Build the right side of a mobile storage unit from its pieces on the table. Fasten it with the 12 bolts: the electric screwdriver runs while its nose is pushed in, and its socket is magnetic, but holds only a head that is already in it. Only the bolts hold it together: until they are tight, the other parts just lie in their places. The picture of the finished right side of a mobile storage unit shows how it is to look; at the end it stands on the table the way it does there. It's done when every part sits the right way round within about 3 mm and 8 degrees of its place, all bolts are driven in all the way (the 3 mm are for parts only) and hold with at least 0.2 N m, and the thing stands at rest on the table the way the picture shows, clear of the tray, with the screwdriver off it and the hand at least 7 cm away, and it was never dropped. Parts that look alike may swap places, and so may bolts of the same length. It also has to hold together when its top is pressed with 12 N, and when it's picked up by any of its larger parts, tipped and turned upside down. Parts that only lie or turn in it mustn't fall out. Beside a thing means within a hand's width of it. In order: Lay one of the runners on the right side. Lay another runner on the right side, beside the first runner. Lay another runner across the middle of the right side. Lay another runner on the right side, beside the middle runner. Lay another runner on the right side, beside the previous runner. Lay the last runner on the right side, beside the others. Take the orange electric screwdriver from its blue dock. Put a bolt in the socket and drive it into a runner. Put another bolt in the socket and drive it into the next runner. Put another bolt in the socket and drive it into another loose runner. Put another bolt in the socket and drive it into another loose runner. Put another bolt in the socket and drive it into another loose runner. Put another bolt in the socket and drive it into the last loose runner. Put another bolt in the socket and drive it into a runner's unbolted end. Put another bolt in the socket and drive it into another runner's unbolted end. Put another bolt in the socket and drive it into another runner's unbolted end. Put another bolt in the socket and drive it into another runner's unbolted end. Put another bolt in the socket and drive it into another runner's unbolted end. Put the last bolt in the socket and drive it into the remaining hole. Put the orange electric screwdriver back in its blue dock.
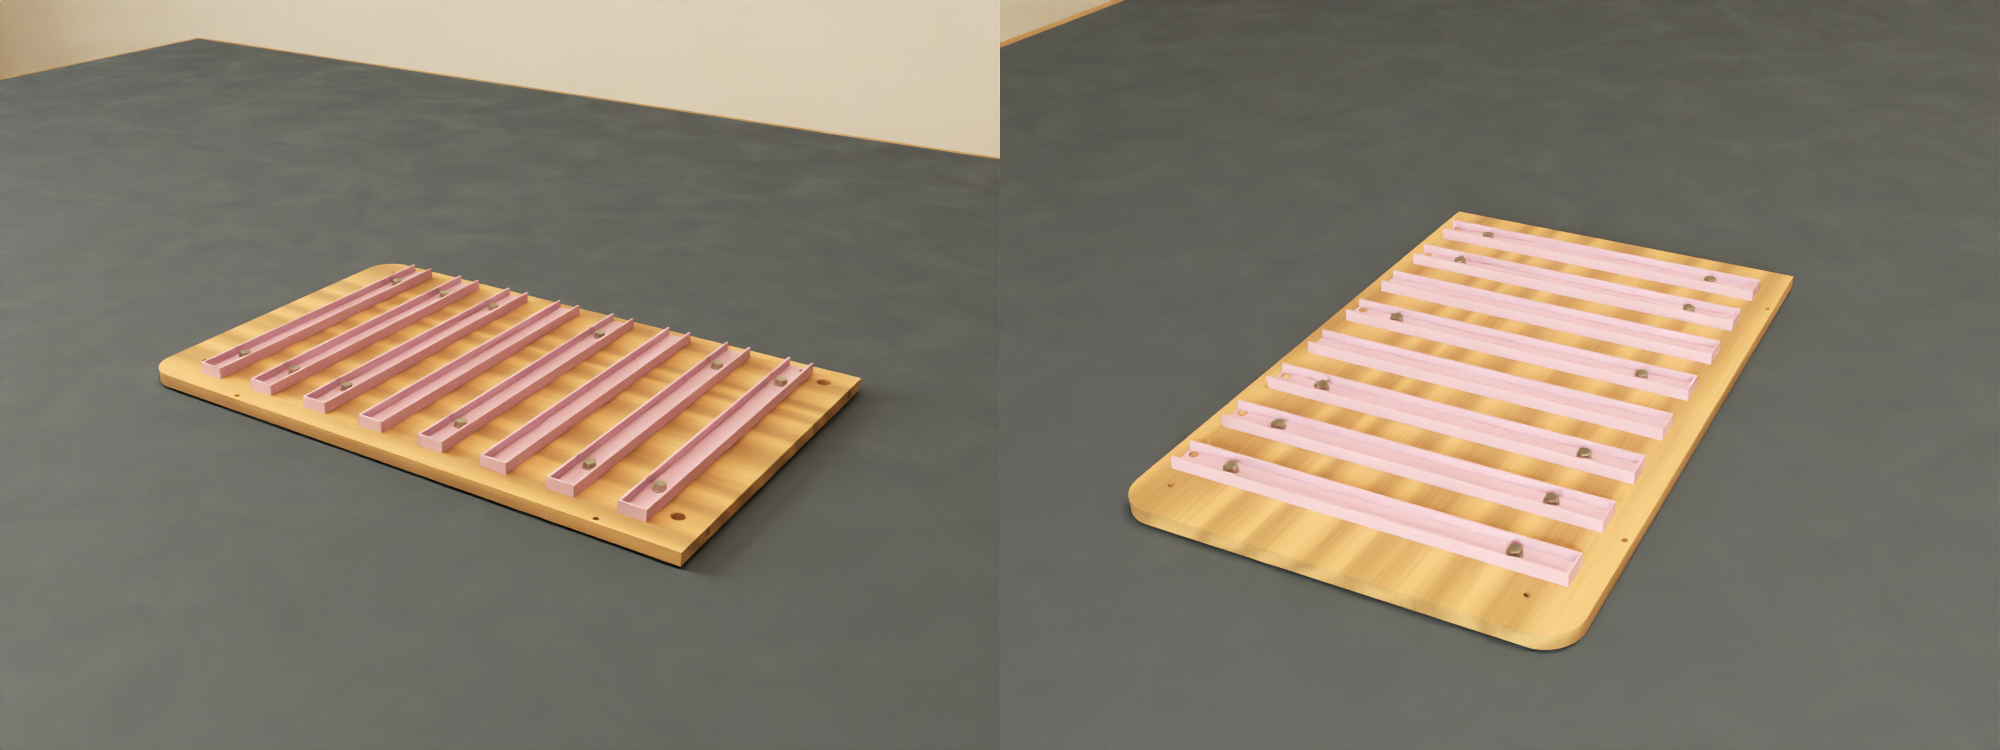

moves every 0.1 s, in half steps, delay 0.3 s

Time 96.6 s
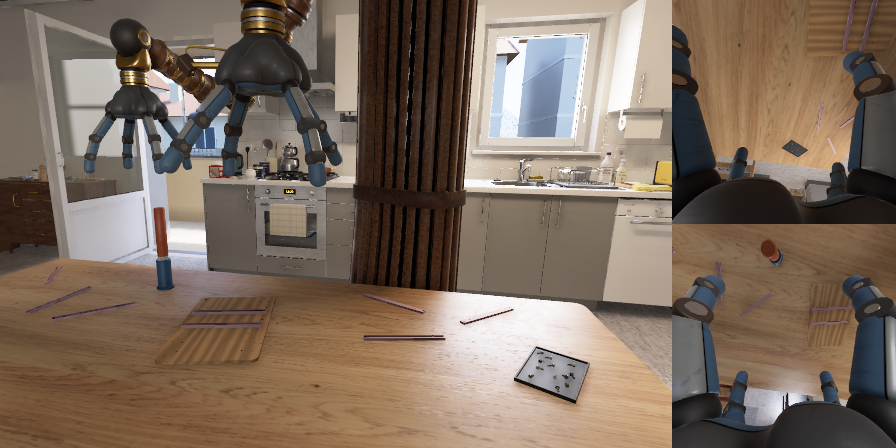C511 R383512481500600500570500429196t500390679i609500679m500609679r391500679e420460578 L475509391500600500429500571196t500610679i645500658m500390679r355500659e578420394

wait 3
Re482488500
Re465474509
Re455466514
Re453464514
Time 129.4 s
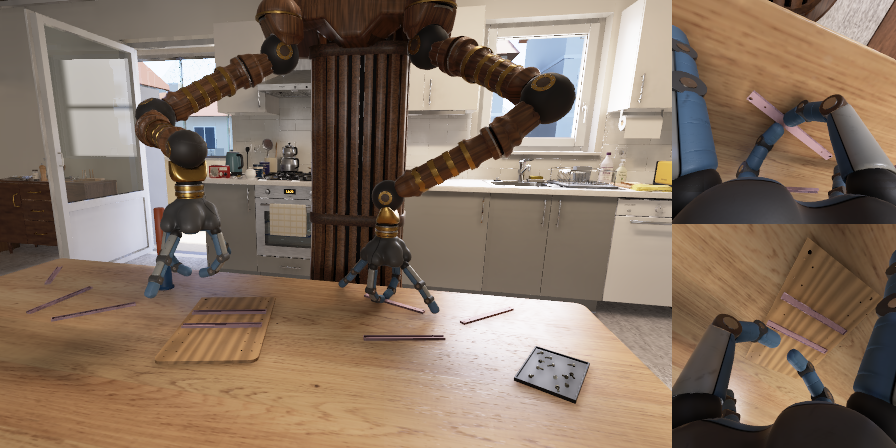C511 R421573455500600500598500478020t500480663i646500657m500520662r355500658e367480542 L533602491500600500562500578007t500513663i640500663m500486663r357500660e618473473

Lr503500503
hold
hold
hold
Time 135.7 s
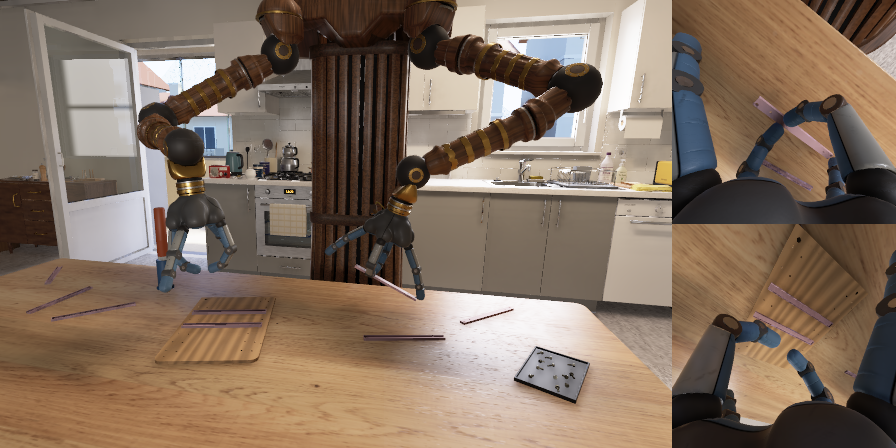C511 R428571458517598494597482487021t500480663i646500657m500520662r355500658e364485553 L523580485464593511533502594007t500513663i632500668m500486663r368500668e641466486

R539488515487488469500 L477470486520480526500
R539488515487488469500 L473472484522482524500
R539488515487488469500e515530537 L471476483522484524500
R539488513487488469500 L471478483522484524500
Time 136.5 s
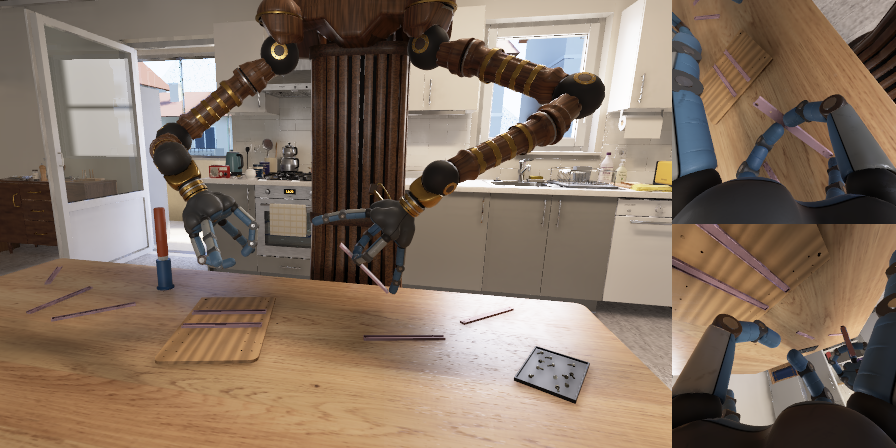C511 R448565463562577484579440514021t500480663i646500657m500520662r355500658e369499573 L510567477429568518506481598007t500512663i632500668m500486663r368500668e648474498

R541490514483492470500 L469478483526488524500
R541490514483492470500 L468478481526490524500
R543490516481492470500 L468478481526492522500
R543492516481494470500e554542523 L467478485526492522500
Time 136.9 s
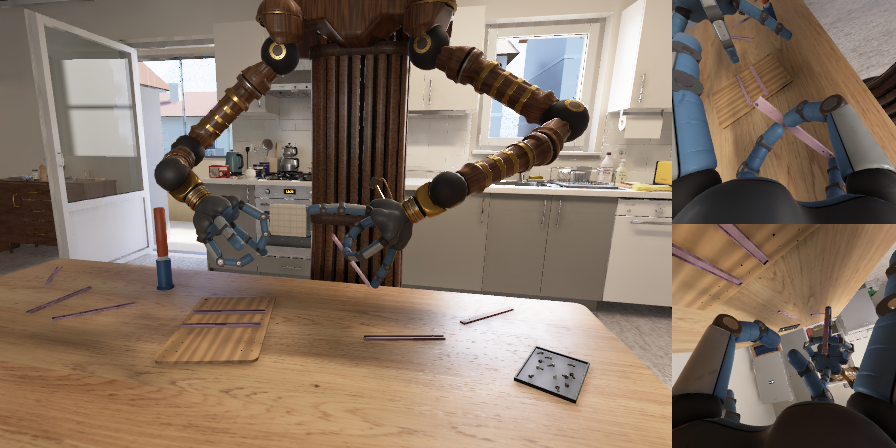C511 R458562467580556479560426530021t500480663i646500657m500520662r355500658e378510582 L503561473415548522501461592007t500512663i632500668m500486663r368500668e645489509

R543490516481494470500 L469478487528492523500
R543488516479494470500 L469478485528494523500
R543488514478494472500 L469478485528494523500e453542510
R541490514480494472500 L469478487528494521500
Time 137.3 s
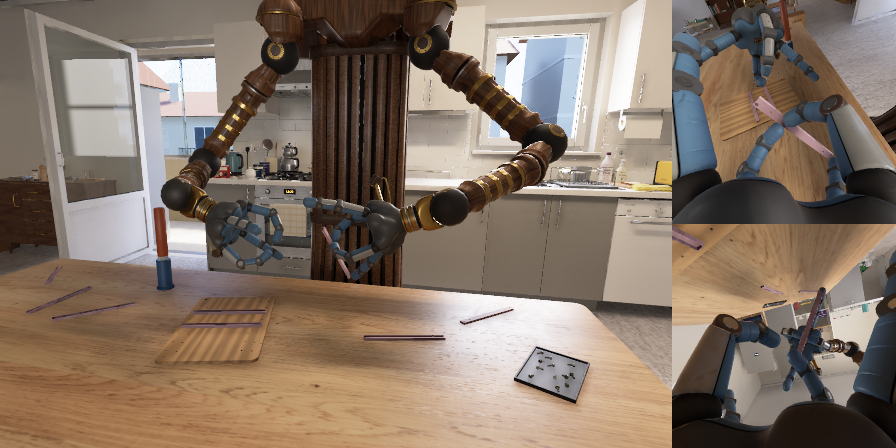C511 R468559470592533477540420545021t500480663i646500657m500520662r355500658e390519588 L495555469407527524504442582007t500512663i632500668m500486663r368500668e637502515

R537492513482494472500 L471480487526494520500
R533492511486496479500 L475484488521494518500
R523492508489496485500 L483488492513496511500
R513494507493498491500 L490492497507498507500
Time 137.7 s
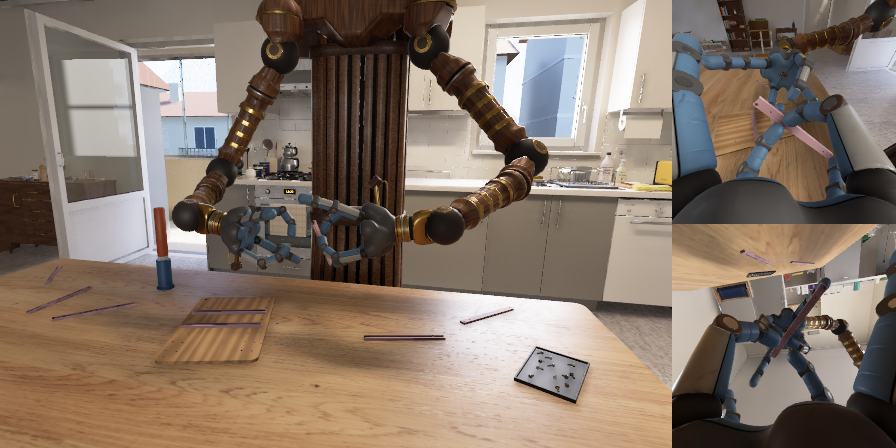C511 R476556472597512477523421557021t500480663i646500657m500520662r355500658e404527590 L489550465403509524511429570007t500512663i632500668m500486663r368500668e627511517

hold
hold
L500498502500498500500
hold
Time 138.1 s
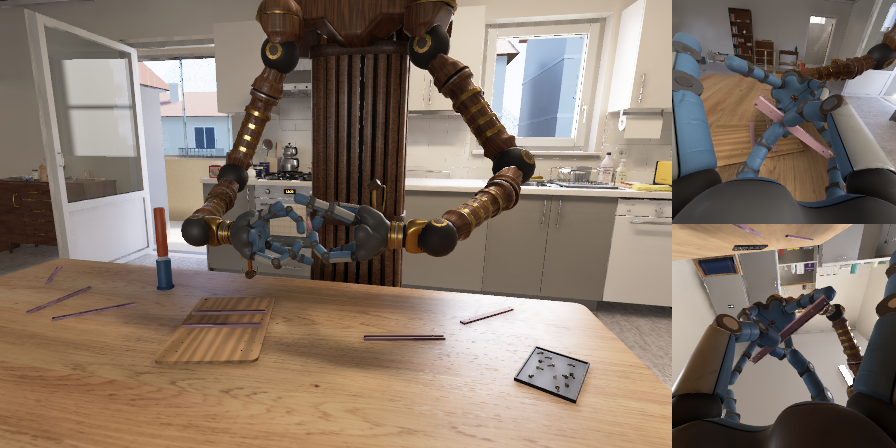C511 R481555473598500478514424563021t500480663i646500657m500520662r355500658e409529590 L486548463403499522515424563007t500512663i632500668m500486663r368500668e623514519

hold
hold
hold
hold
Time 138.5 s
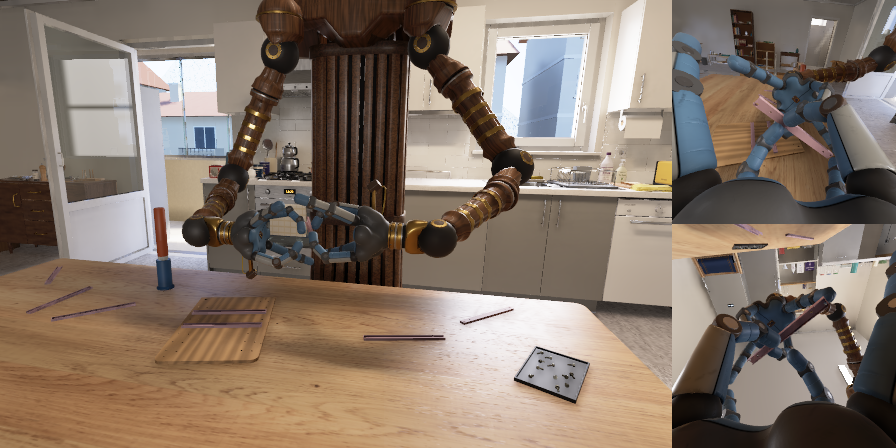C511 R481555473598500478514424563021t500480663i646500657m500520662r355500658e409529590 L486548463402499521515424563007t500512663i632500668m500486663r368500668e623514519

hold
hold
hold
hold
hold
hold
hold
Lm500504498
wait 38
Lm500504497
hold
hold
hold
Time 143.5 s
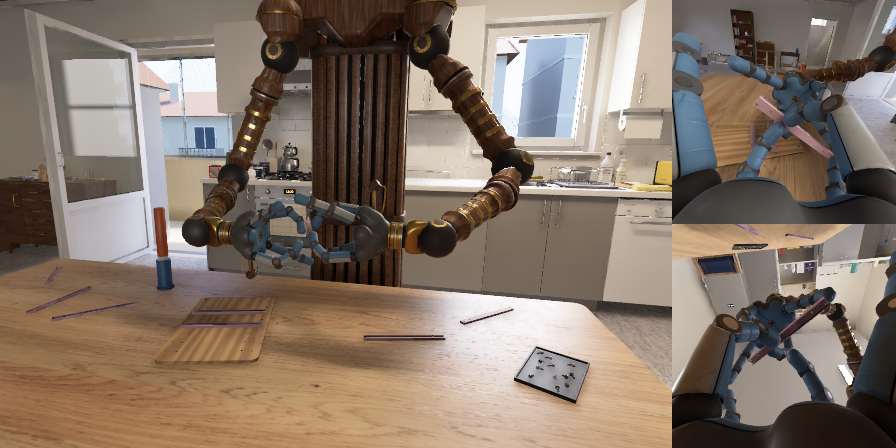C511 R481555473598500478514424563021t500480663i646500657m500520662r355500658e409529590 L486548463402499521515424563007t500512663i632500668m500486663r368500668e623514519

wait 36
Lm500503498
hold
hold
hold
hold
hold
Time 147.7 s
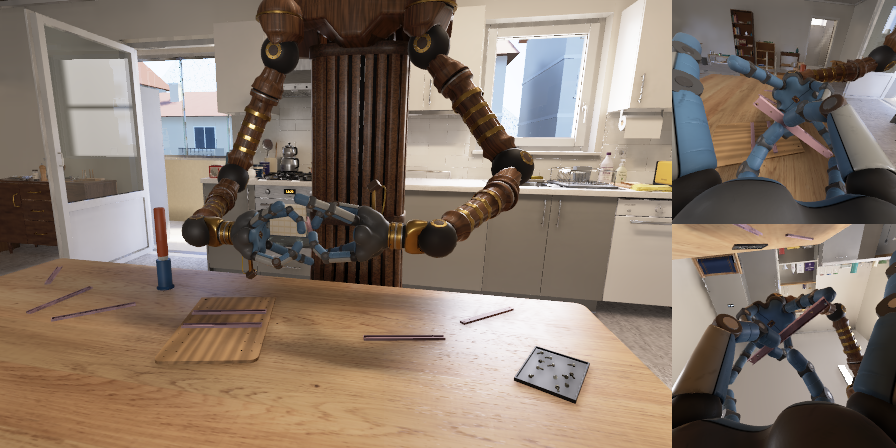C511 R481555473598500478514424563021t500480663i646500657m500520662r355500658e409529590 L486548463402499521515424563007t500513663i632500668m500486663r368500668e623514519

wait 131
Lm501503498
hold
hold
hold
hold
hold
hold
hold
hold
hold
Lt500498498
Lm500503498
hold
hold
hold
hold
hold
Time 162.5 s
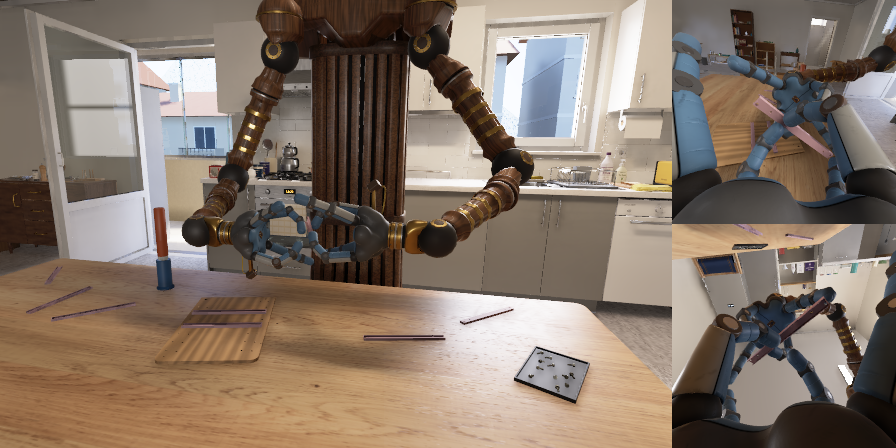C511 R481555473598500478514424563021t500480663i646500657m500520662r355500658e409529590 L486548463402499521515424563007t500513663i632500668m500486663r368500668e623514519

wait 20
Lt500498499
hold
hold
hold
hold
hold
hold
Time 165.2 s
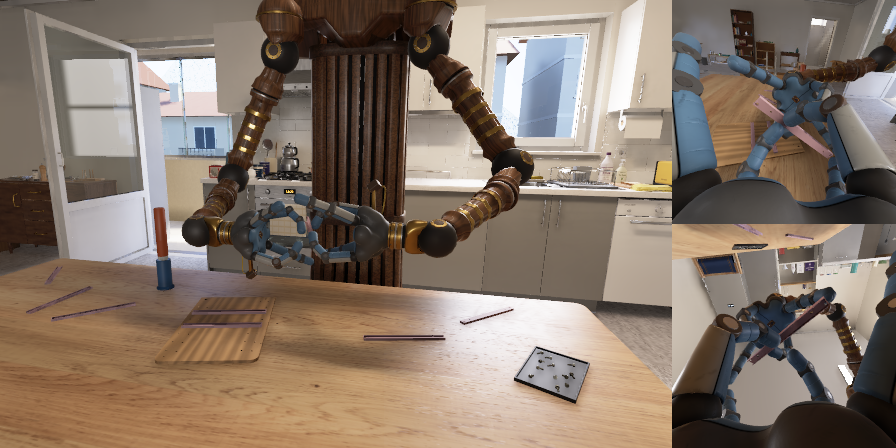C511 R481555473598500478514424563021t500480663i646500657m500520662r355500658e409529590 L486548463402499521515424563007t500513663i632500668m500486663r368500668e623514519

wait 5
R504500502500498500500
R512504503502496504500
R520506502501496508500e489496487
R526504500499496506500
R528502500500496504500
R524502500
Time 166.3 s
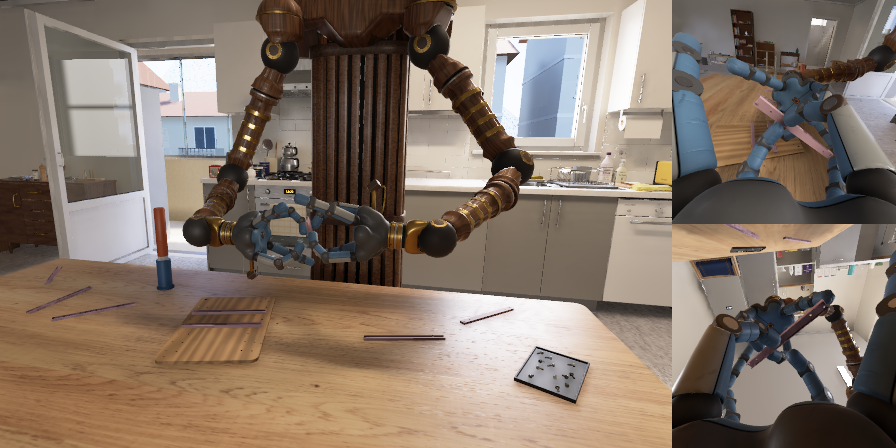C511 R483556473598503481515423563021t500480663i646500657m500520662r355500658e408529588 L486548463402499521515424563007t500513663i632500668m500486663r368500668e623514519

R516500501
hold
hold
hold
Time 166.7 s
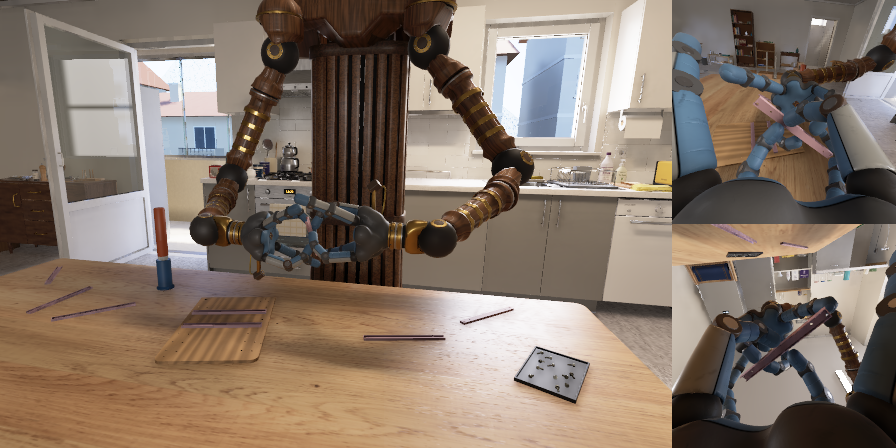C511 R488557473598505482515424563021t500480663i646500657m500520662r355500658e409529586 L486548463402499521515424563007t500513663i632500668m500486663r368500668e623514519

Rt500504500m500496500
Rt500505500
Rt500505500m500495500
Rt500504500m500495500
Rt500502499i499500501m500497499
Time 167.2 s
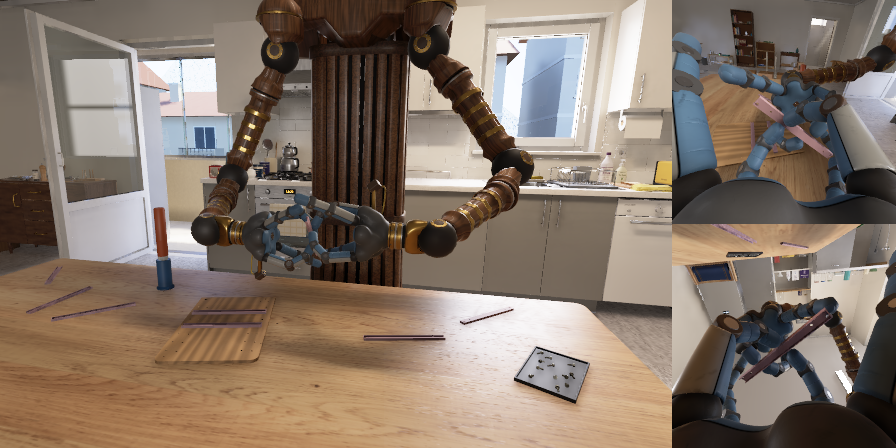C511 R488557473598505482515424563014t500484663i646500657m500517663r355500658e409529587 L486548463402499521515424563007t500513663i632500668m500486663r368500668e623514519

Rt500504496i495500505m500494495r506500505
Rt500507494i492500506m500490491r508500506
Ri492500506m500490492r508500506
Ri492500506m500490493r508500506
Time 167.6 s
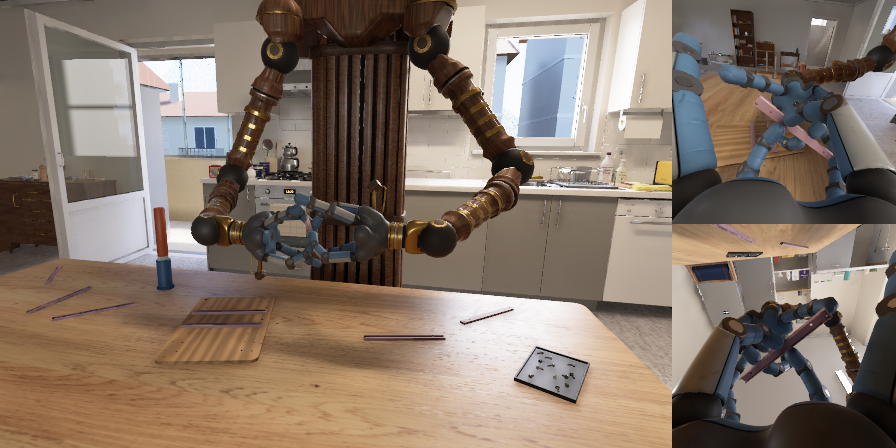C511 R488557473598505482515424563009t500486662i644500659m500515662r357500660e409529587 L486548463402499521515424563007t500512663i632500668m500486663r368500668e623514519

Rt500507496i492500506r508500506 Lt500498498
Ri492500505r508500505
Ri492500505r508500505
Ri492500505r508500505
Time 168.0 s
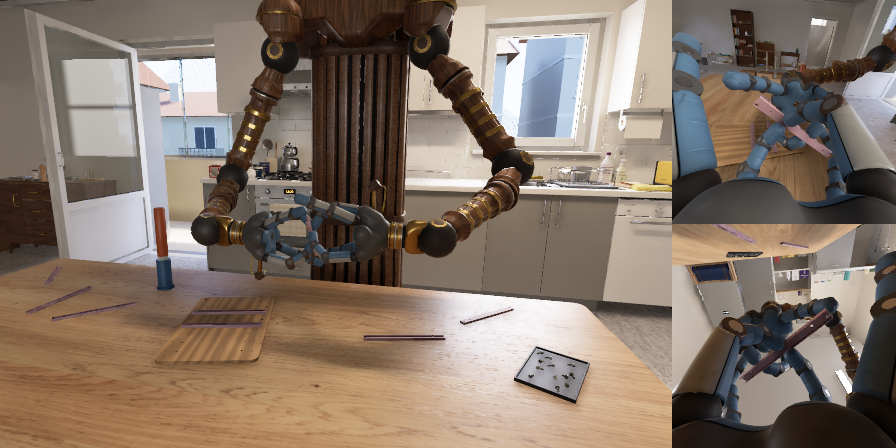C511 R488557473598505482515424563008t500486662i634500667m500514661r367500667e409529587 L486548463402499521515424563006t500513663i632500668m500487663r368500668e623514519

Ri492500505r508500505
Ri491500505r509500505
Ri491500504r509500504
Ri493500503r507500503
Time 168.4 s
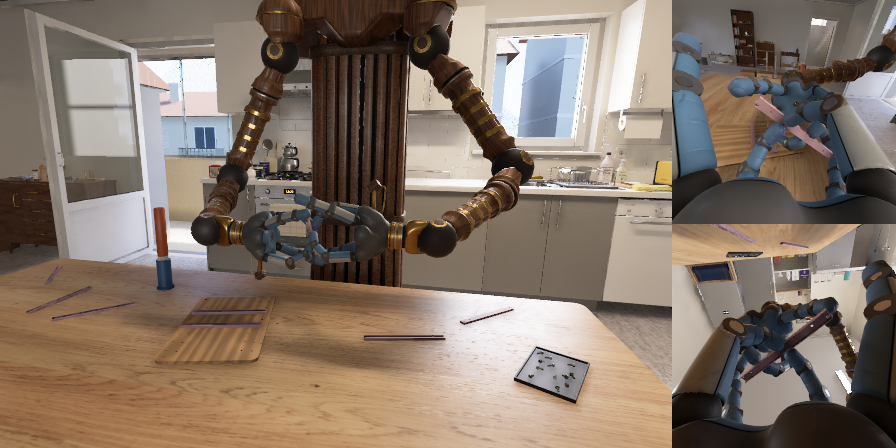C511 R488557473598505482515424563008t500487662i624500673m500514661r376500673e409529587 L486548463402499521515424563006t500512663i632500668m500487663r368500668e623514519

hold
hold
Rm500490494
hold
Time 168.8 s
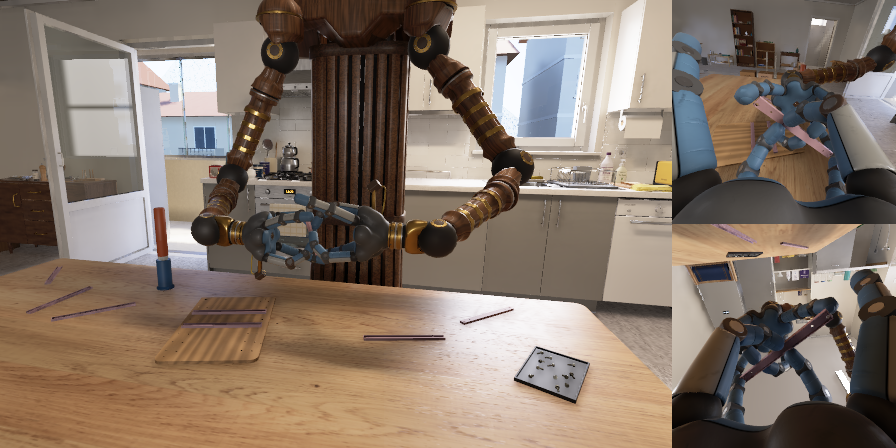C511 R488557473598505482515424563008t500487662i616500676m500514661r384500677e409529587 L486548463402499521515424563006t500512663i632500668m500487662r368500668e623514519

Rt500507495
hold
hold
hold
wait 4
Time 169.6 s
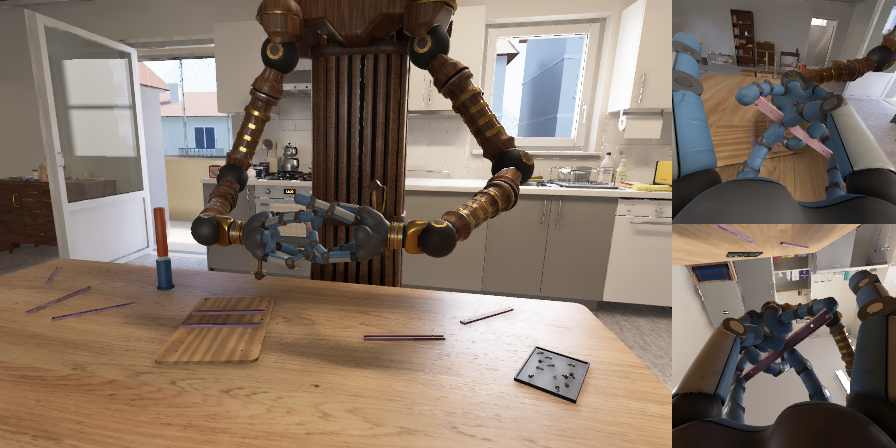C511 R488557473598505482515424563008t500487662i616500677m500514662r384500677e409529587 L486548463402499521515424563005t500512662i632500668m500488662r368500668e623514519

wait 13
Lt500498499
hold
hold
hold
hold
hold
hold
Rt500507494
hold
hold
hold
Lm500502499
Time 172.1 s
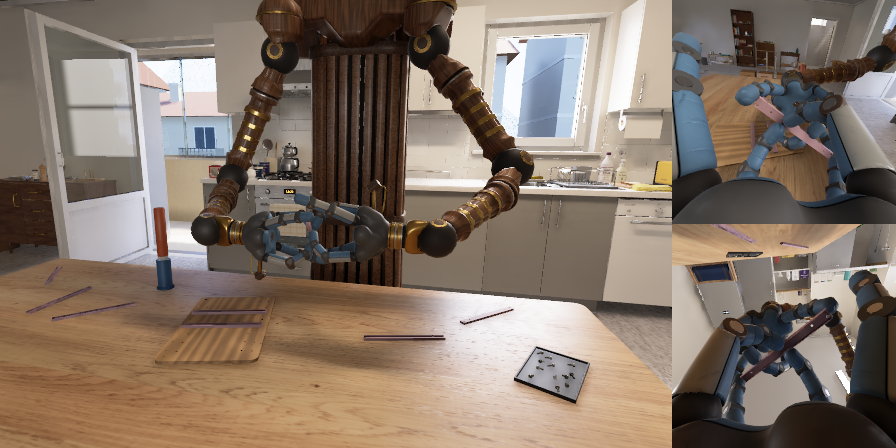C511 R488557473598505482515424563008t500487662i616500677m500514662r384500677e409529587 L486548463402499521515424563005t500512662i632500668m500488662r368500668e623514519

Rt500507494m500494497
Rt500508494m500496499
Lm500501500
hold
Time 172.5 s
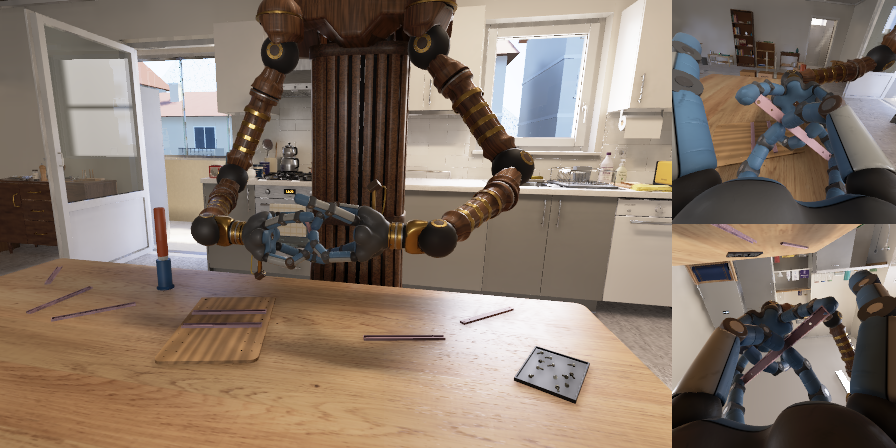C511 R488557473598505482515424563004t500487663i616500677m500510659r384500677e409529587 L486548463402499521515424563002t500510661i632500668m500489661r368500668e623514519

Rt500506494m499497499
Rm499498500
Rt500505495m499499501
Rm499500501
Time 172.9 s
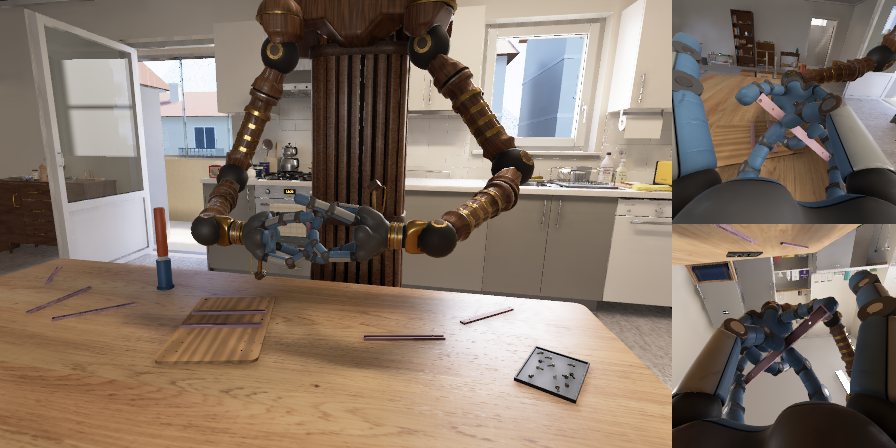C511 R488557473598505482515424563003t500488663i616500677m501511659r384500677e409529587 L486548463402499521515424563000t500510661i632500668m500490661r368500668e623514519

hold
Rt500504496m499499500
hold
Rt500505496m499497499
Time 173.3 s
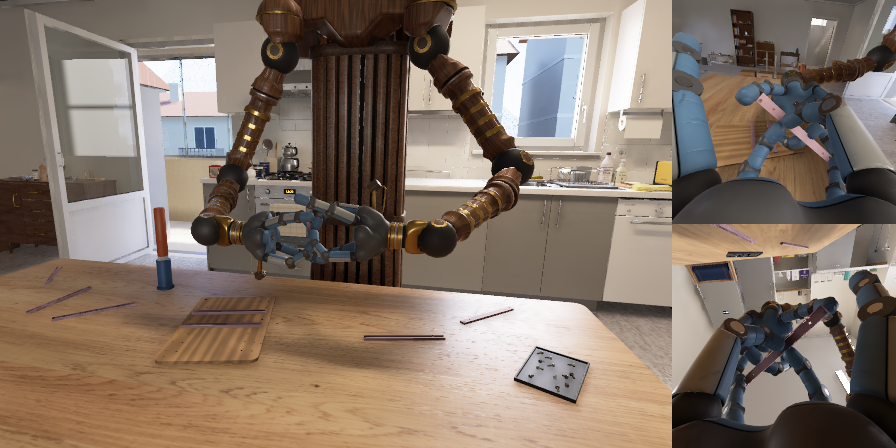C511 R488557473598505482515424563005t500488662i616500677m500512661r384500677e409529587 L486548463402499521515424563000t500510661i632500668m500490661r368500668e623514519

hold
hold
hold
hold
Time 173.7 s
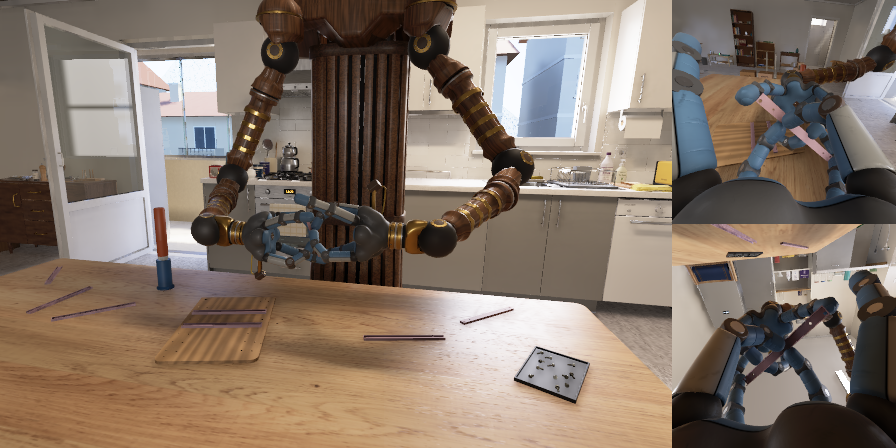C511 R488557473598505482515424563005t500488662i616500677m500513662r384500677e409529587 L486548463402499521515424563000t500510661i632500668m500490661r368500668e623514519

Rm499497499
hold
hold
hold
Rt500504496
Rm499498499
Rt500504497
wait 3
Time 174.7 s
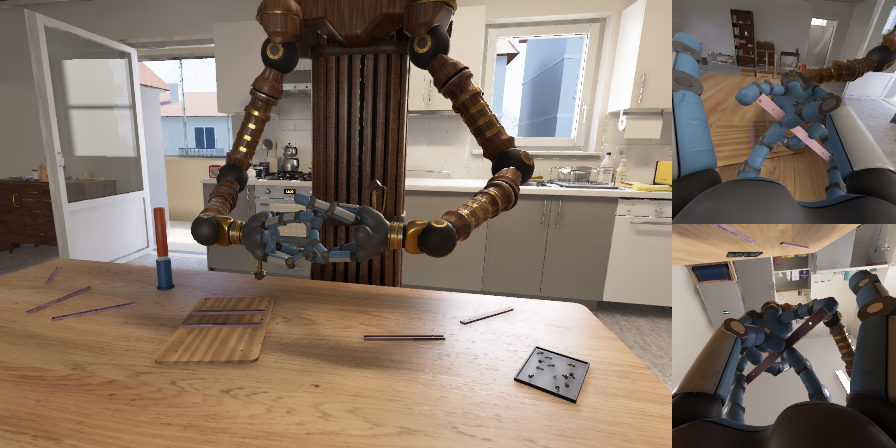C511 R488557473598505482515424563005t500488662i616500677m500513662r384500677e409529587 L486548463402499521515424563000t500510661i632500668m500490661r368500668e623514519

hold
hold
Rm499498500
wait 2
Ri501500500r499500500
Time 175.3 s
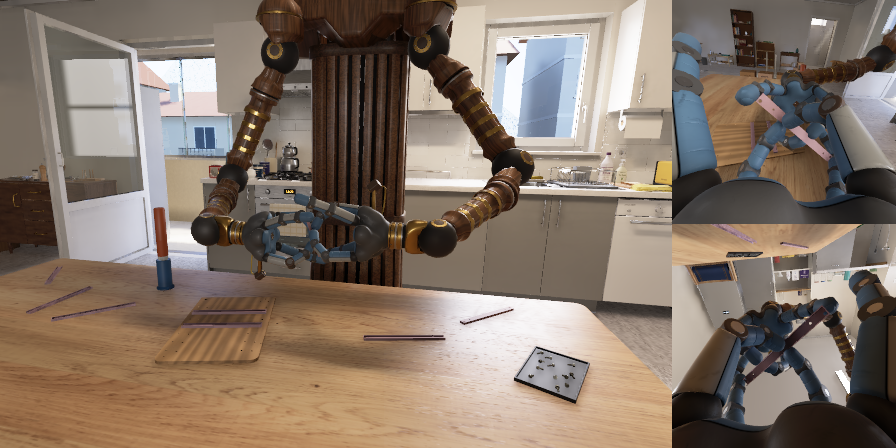C511 R488557473598505482515424563005t500488662i616500677m500513662r384500677e409529587 L486548463402499521515424563000t500510661i632500668m500490661r368500668e623514519

Rt500503497i502500499m499498499r498500499
Ri504500498r496500498
Rt500503498i505500498r495500498
Ri506500497m499499500r494500497
Rr495500498
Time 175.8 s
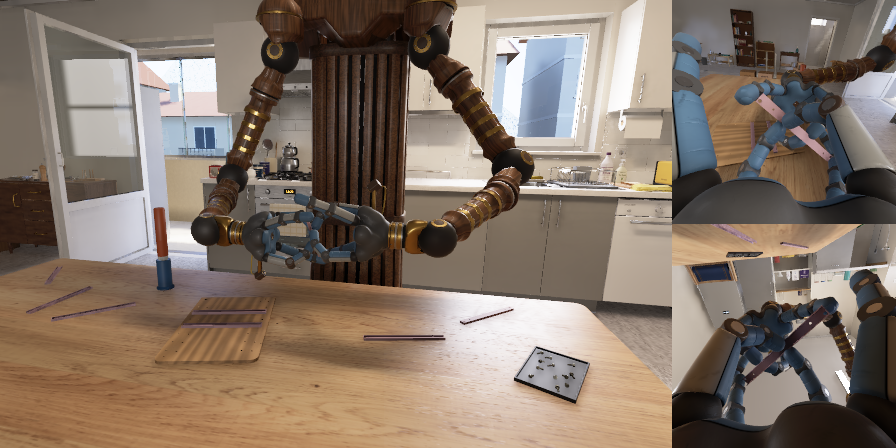C511 R488557473598505482515424563006t500488662i619500675m500513662r382500676e409529587 L486548463402499522515424563000t500510661i632500668m500490661r368500668e623514519

Ri503500498r497500498
Rt500502498i502500499r497500499
Ri503500498r497500498
Ri504500498r496500498
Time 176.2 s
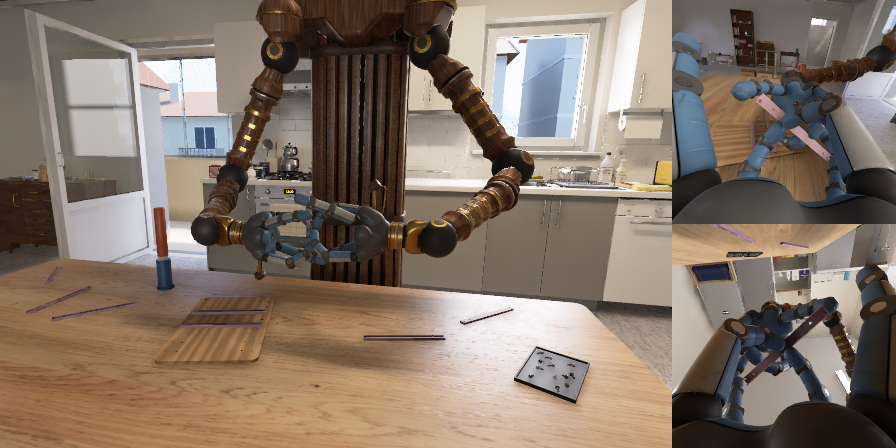C511 R488557473598505482515424563006t500488662i625500673m500513663r375500673e409529587 L486548463402499522515424563000t500510661i632500668m500490661r368500668e623514519

Ri505500497r496500497
Rr496500497
Ri503500498r497500498
hold
Ri502500499r498500499
Rt500501499
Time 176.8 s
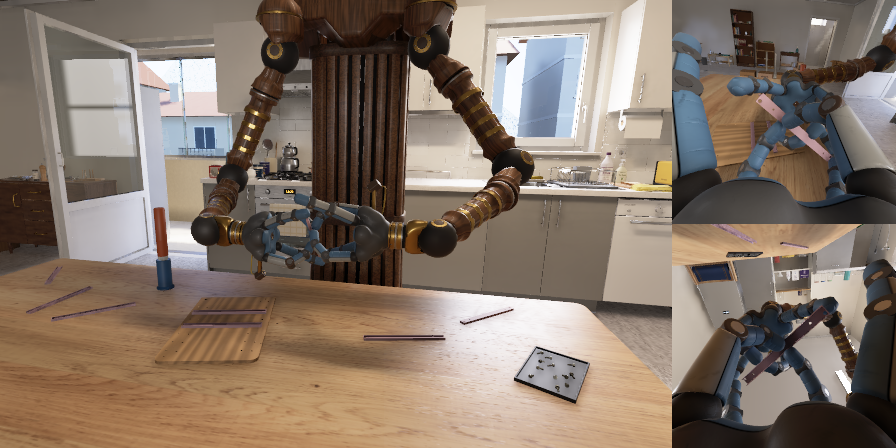C511 R488557473598505482515424563006t500488662i631500669m500513663r369500669e409529587 L486548463402499522515424563000t500510661i632500668m500490661r368500668e623514519

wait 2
Rt500502498 Lr501500501
Ri499500501m499498499r501500500
Rr501500501
Ri498500501r501500501
Ri498500501r502500501
Ri497500501r503500502
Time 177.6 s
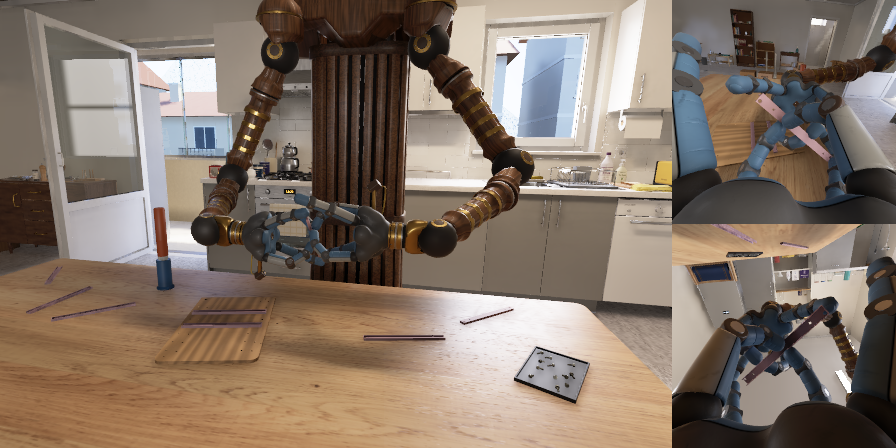C511 R488557473598505482515424563006t500488662i631500669m500513662r369500669e409529587 L486548463402499522515424563000t500510661i632500668m500490661r368500668e623514519

Rt500503498i497500502r503500502
Rr503500502
Ri498500501m499497498
Ri498500501
Rm499498499
hold
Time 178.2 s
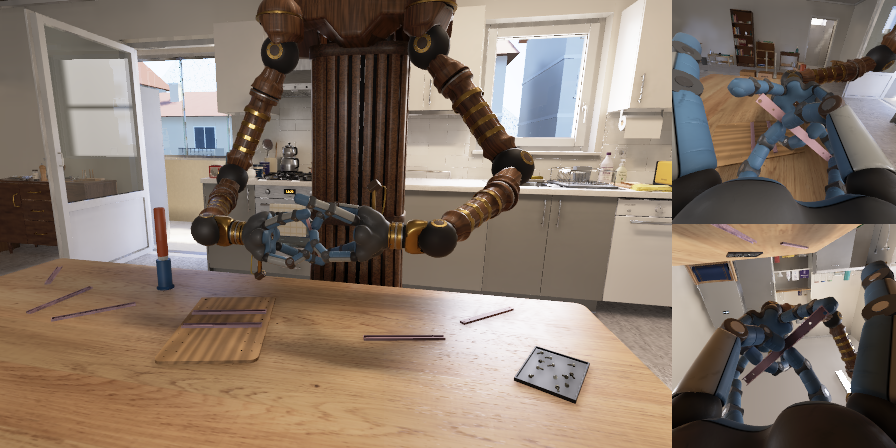C511 R488557473598505482515424563005t500488662i627500672m500513662r373500672e409529587 L486548463402499522515424563000t500510661i632500668m500490661r368500668e623514519

hold
Rr501500501 Lt500506501i504500497m500494501r496500497
Lt500516502i510500492m500484502r491500494
Lt500520502i513500490m500479502r487500490
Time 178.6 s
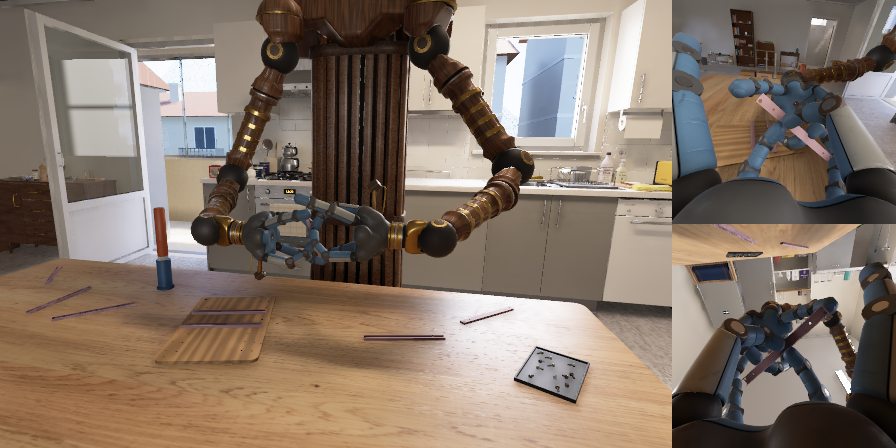C511 R488557473598505482515424563005t500488662i625500672m500513662r374500672e409529587 L486548463402499522515424563000t500510661i632500668m500490661r368500668e623514519

Lt500516501
Rm500498499r500500499 Lt500508500r495500495
Rr499500499 Li503500498m500496500r496500496
Rt500502498i501500499 Lr496500496
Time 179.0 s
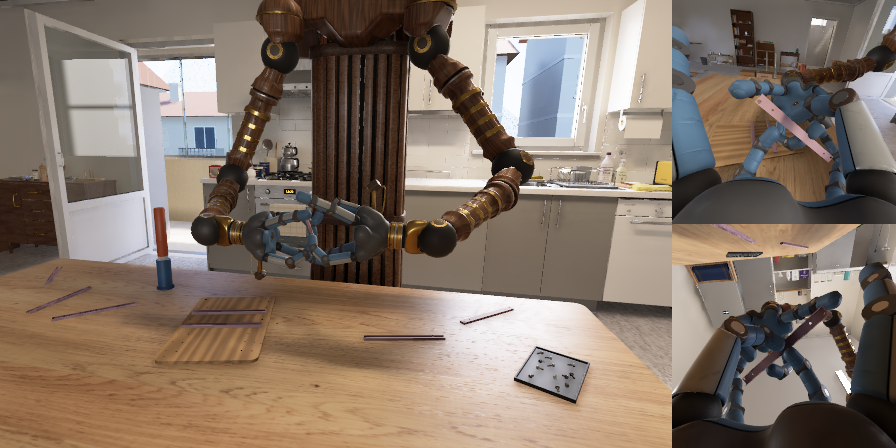C511 R488557473598505482515424563005t500488662i625500672m500513662r375500673e409529587 L486548463402499521515424563037t500529663i643500659m500472663r357500661e623514519

Rr498500499
Ri502500499
Rr499500499 L502498502
L510498499
L522500496
R492498503 L541500494
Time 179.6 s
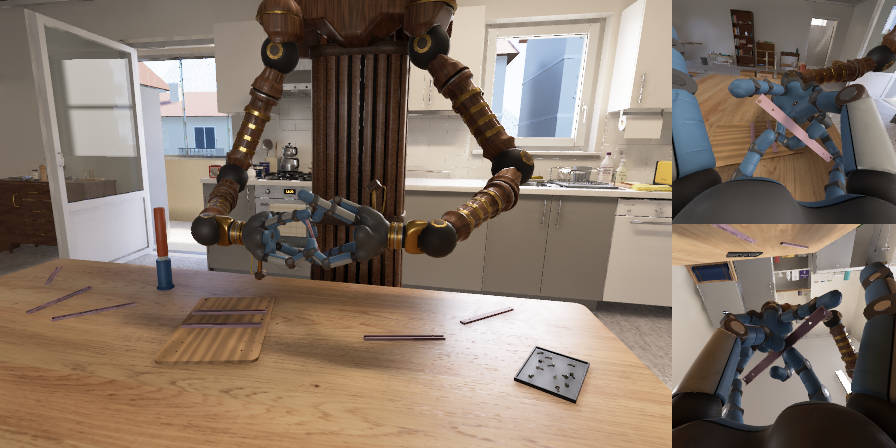C511 R488557473598505482515424563006t500488662i627500671m500513662r373500672e409529587 L486548463402499521515424563044t500532663i646500657m500468663r358500661e623514519

R481498506502500502500 L553500493496502500500e524486502
R469500507506502505500i499500501r500500501 L555504495486504497500
R465504509512502505500 L551506496478504496500t500499500m500501500r497500497
R469508509521504510500 L544508500470504493500
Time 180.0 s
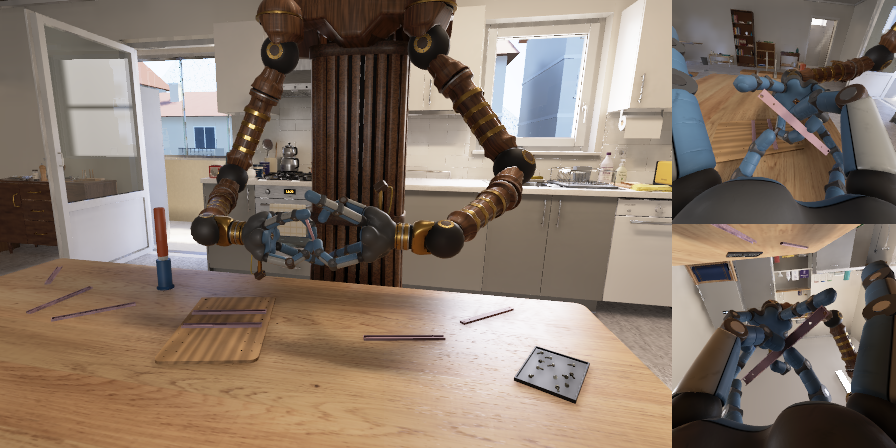C511 R486557474598506482516423562006t500488662i628500671m500513662r373500671e408529587 L494548462402499522515424564044t500532663i646500657m500468663r358500661e627512521

R475510508529504515500r501500500e451476504 L540510503466506493500m499500500
R479510506531504515500r499500499 L538510503466506493500t500497499i499500501m500503499r497500497
R479512506531506515500t500503498r500500499 L538512501467506491500t500495498i495500504m500506497r500500499e526478498
R479512506531506515500 L540512502465506491500t500493497i492500507m500510495r503500503
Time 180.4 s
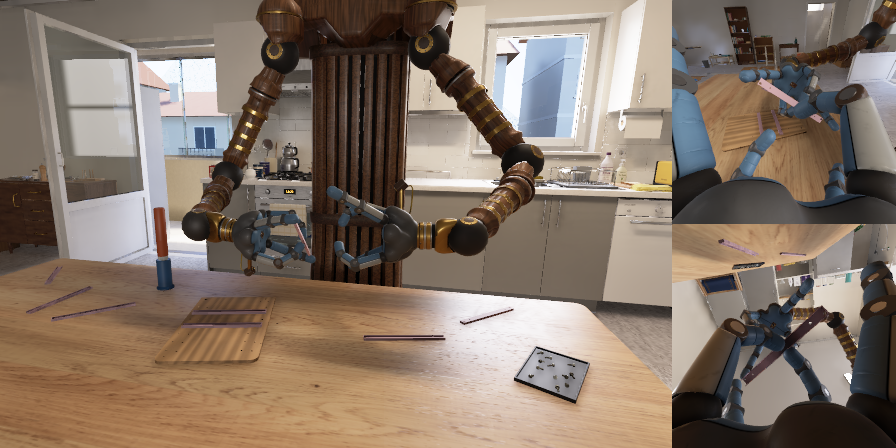C511 R480558475597514481522417552006t500488662i627500672m500513662r372500672e400525589 L504550461403507523513437576042t500531663i646500657m500469663r358500662e633509522

R480514504531506515500r501500501 L538512505464506493500t500496498i492500506m500507497r506500505
R481514506531508517500 L538512505466508493500t500502502i504500497m500497503r491500492
R479514508529510517500t500502498i500500499e455468488 L538510503467510491500t500503502m500496503r491500492e522480500
R481512508529510517500i501500499r499500499 L538510503467510491500t500503502m500495503r494500494
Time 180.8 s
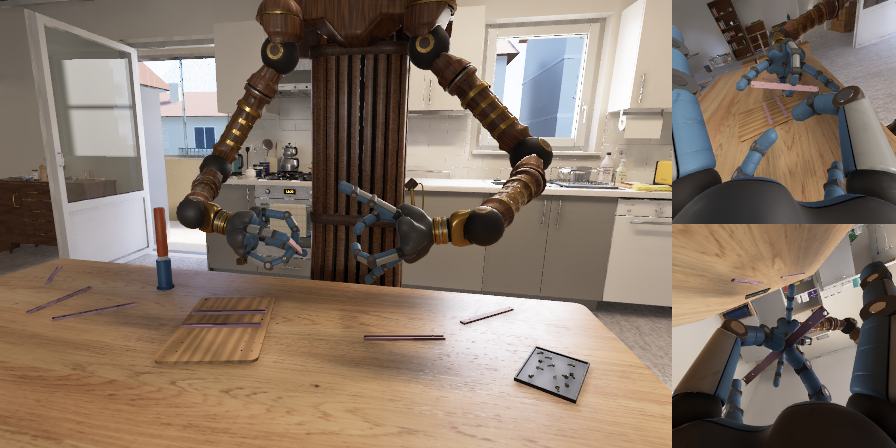C511 R475562476594530483534411529005t500488662i627500672m500513662r373500671e390519588 L512553461405520524514458590030t500525661i641500662m500476659r362500665e639505525

R479512506529510517500i503500498r498500498 L538512505468510493500t500500501m500500501r497500497
R479514506529510517500m499499500r497500498 L538512505468510493500i502500498m500500501e522482506
R479514506529512517500i503500498r497500498 L538512505467512491500m500499500
R481514506527514516500 L538510505467514491500t500498499i501500499m500503499r500500501
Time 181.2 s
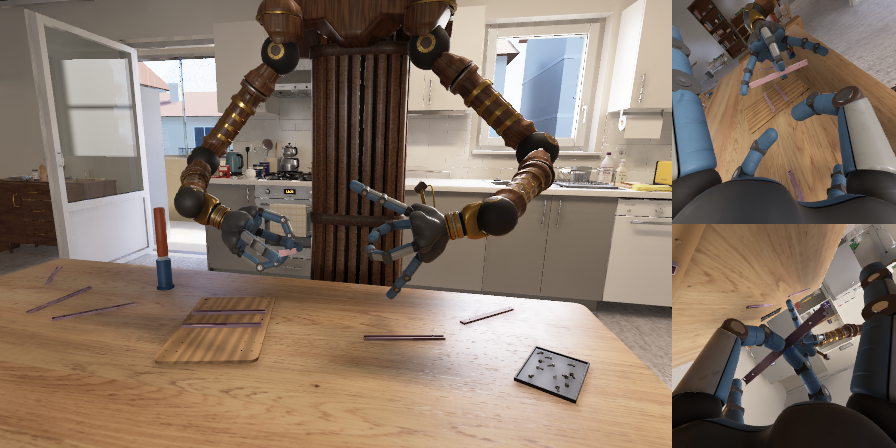C511 R470566477587547485548412503005t500488662i627500671m500513662r373500671e381512586 L522557462408533523519485597036t500528663i644500659m500473662r356500659e644502527

R481514506527516516500 L538510505469514491500t500499500i502500498m500501500r499500500
R479512506527516516500t500502499i502500499r499500499 L538510505469514491500t500498498i501500499m500504498r501500501
R479512506525516518500m500499499r498500499 L536512505471516491500t500496498i497500502m500506497r506500505
R479514506525516518500i502500499r497500498 L536510505471516491500t500493496i493500505m500509495r509500508e518478500
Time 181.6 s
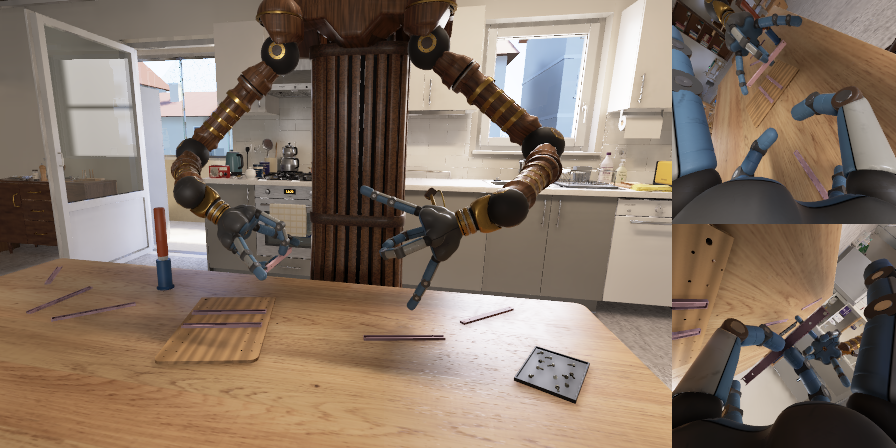C511 R466570478579560488557421478006t500488662i630500669m500513663r370500669e374506582 L531560463413544522528508596032t500526663i644500660m500474662r354500658e649498529

R481514506525518518500t500501499i502500499r497500498 L538510505471516491500t500496498i491500507m500505497r509500507
R481512506523518518500i503500498r497500498 L540510503471518491500t500496498i494500504m500505497r506500505
R483512509523520518500i504500497r496500498 L538510503471520491500t500504503i513500489m500495504r490500492
R481514508523522518500r497500498e486480473 L538512503473520492500t500503504i517500486m500495505
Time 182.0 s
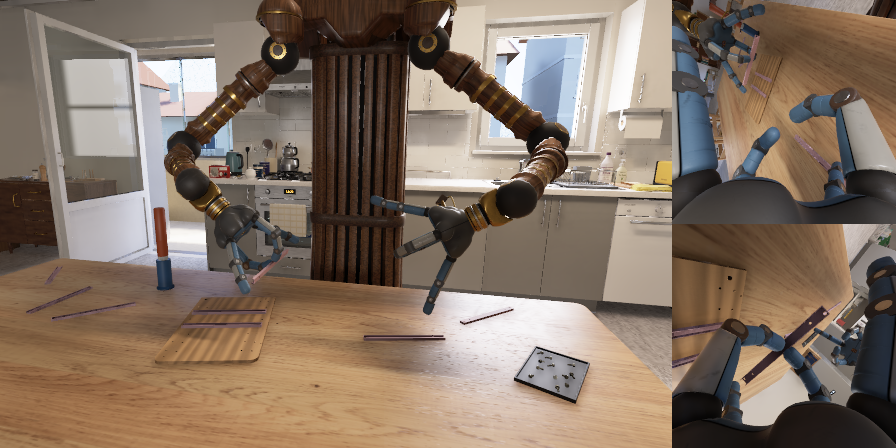C511 R461574479570571491562434459006t500488663i632500668m500513662r368500668e370500577 L538563464418554521539526588021t500521660i635500667m500481659r363500665e654494531

R483516507520520520500m500499500 L538512503473520492500t500504503i516500487
R483516507518520520500r499500499 L538512503473520490500t500499500i508500494m500501500r497500497
R481514506518522520500i499500501r501500500 L540512505473522490500t500496498i499500501m500505497r505500504e516474495
R481514506518524520500t500502499r501500501 L540512505475522490500t500495497i494500505m500507496r508500506
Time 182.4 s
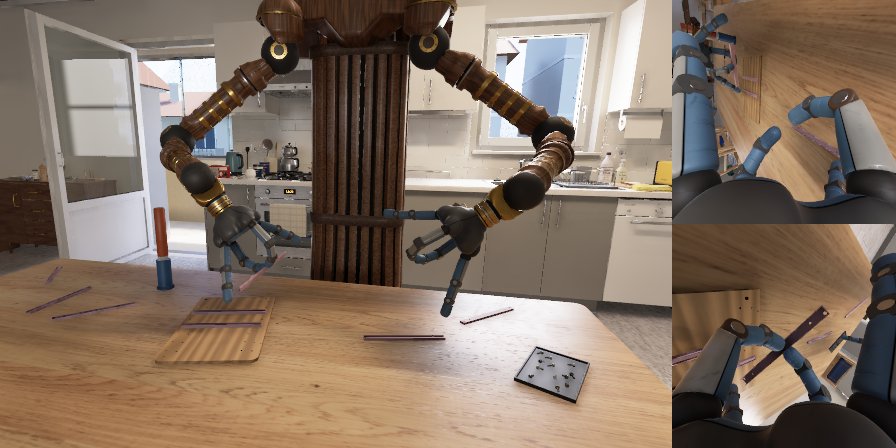C511 R456578480556583494562454436006t500488663i636500665m500513662r364500666e367496572 L548567464426564519555543572026t500523663i641500662m500478662r356500659e657490533

R483514507516524520500r501500501 L540512505475522490500i492500506r508500506
R483514507516524521500i501500500r499500500 L536512505477524490500t500502502i505500496m500497503r495500496
R481516508514524521500t500501499i502500498r498500499 L536512503477524490500i507500494
R481516506512524521500i503500498r498500498 L536512503477526490500i508500493
